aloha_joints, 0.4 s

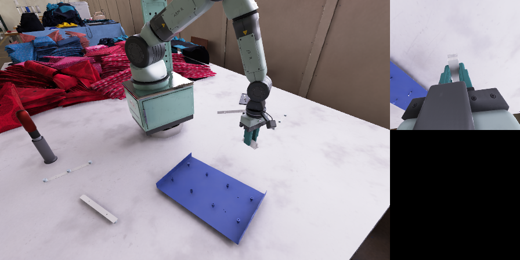R joints -29 51 2 110 -2 20 -146, 385 200 68, -1 1 -100, 3 100 1, 21. Camera 772 -308 553, -69 44 -58, 56 83 -3
[-0.504, 0.882, 0.033, 1.918, -0.031, 0.349, -2.550, 0.23]

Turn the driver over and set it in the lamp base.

[-0.362, 0.880, -0.032, 1.874, 0.105, 0.399, -2.446, 0.00]
